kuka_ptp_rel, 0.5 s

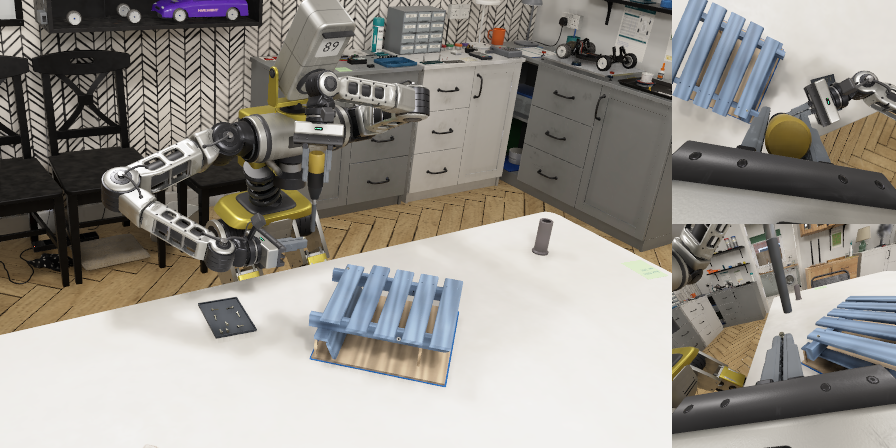R joints 41 79 -63 110 -10 56 -107, 360 -175 155, 4 100 -7, 100 -4 0, 2. L joints 117 -6 -77 82 -85 89 -126, 379 -158 326, 34 -25 -91, -61 -79 -1, 36. Torso joints 315. Base. Camera 1645 -1066 944, -72 55 -42, 58 81 7

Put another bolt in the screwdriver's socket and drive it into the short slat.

R: GRIP(0.4)
L: PTP_REL {A1 -0.88, A2 -1.21, A3 1.12, A4 -0.52, A5 0.24, A6 -1.50, A7 -5.13}
L: GRIP(26.3)
